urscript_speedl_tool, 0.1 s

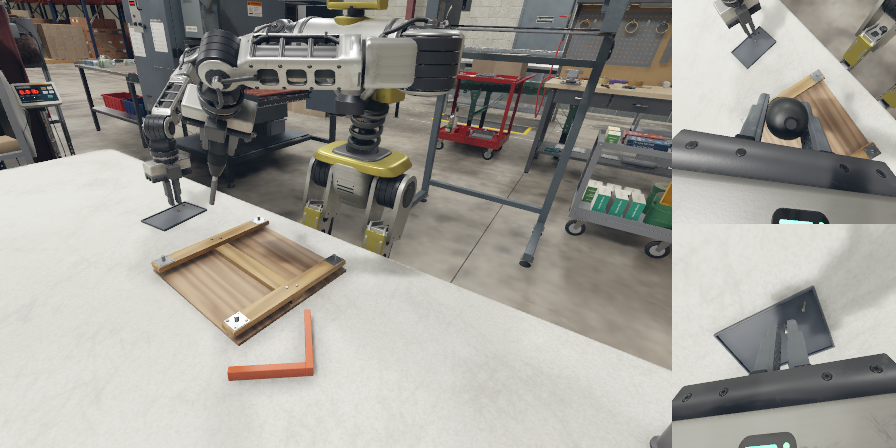R -449 444 916, 0 100 1, 67 -1 74, 10. L -215 199 657, -28 75 60, 96 26 13, 36. Base. Camera 481, 2 48 88, 100 -4 0

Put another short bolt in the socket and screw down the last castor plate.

speedl(in_tool([0.000, 0.004, 0.028, 0.00, 0.00, 0.00]), a=5) # right
rq_move(232) # right
speedl(in_tool([0.000, 0.000, 0.000, 0.00, 0.00, 0.00]), a=5) # left
rq_move(195) # left
set_base([0.000, 0.000, 0.00])
